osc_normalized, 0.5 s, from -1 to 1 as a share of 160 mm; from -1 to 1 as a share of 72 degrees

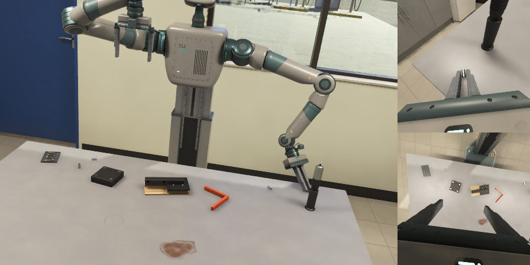R 482 -203 608, 0 -1 -100, 0 100 -1, 128. L 299 655 19, 51 48 -71, 69 -73 0, 16. Camera 2166 275 1020, -92 -9 -39, -14 99 10

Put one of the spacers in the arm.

[0.000, 0.000, 0.000, 0.000, 0.000, 0.000, -1.00, 0.001, -0.019, 0.102, -0.009, 0.008, 0.000, 1.00]
